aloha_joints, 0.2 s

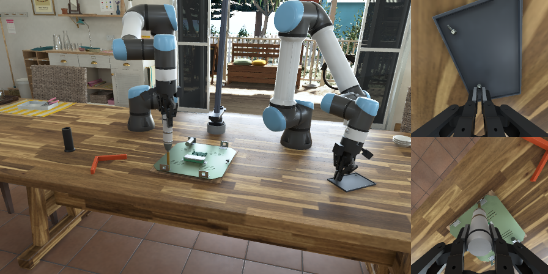R joints 24 13 93 106 90 67, 527 -67 987, 0 -1 -100, -68 -73 0, 35. L joints -52 3 140 137 80 -120, 403 574 790, 8 -19 -98, 93 38 0, 6. Camera 1522 347 1338, -90 -24 -37, -26 96 1
[-0.909, 0.046, 2.446, 2.390, 1.392, -2.101, 0.07, 0.419, 0.224, 1.631, 1.854, 1.574, 1.166, 0.41]

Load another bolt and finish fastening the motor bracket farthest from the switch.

[-0.909, 0.050, 2.448, 2.395, 1.391, -2.101, 0.09, 0.419, 0.227, 1.641, 1.866, 1.573, 1.169, 0.27]
